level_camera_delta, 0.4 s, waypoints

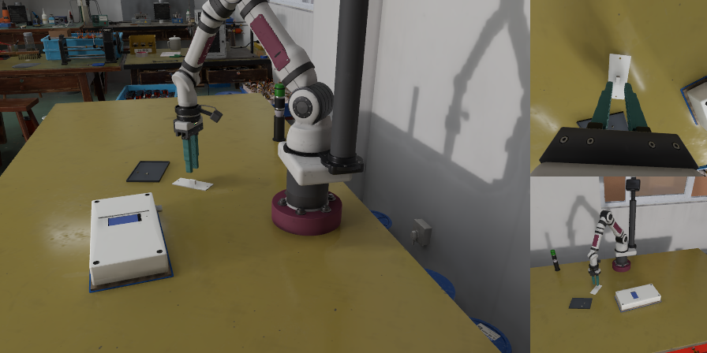R -203 485 1156, 0 100 0, -38 0 -93, 21. Camera 1303, 0 41 91, 100 0 0

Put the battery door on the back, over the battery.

R498542502500501500500
